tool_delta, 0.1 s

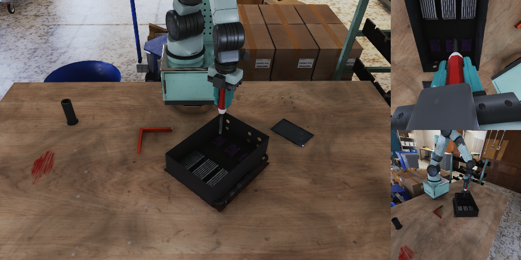R 89 617 811, -1 100 0, -83 -1 56, 27. Camera 897, 0 67 74, 100 0 0

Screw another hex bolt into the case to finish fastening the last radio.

R459468493500500484473
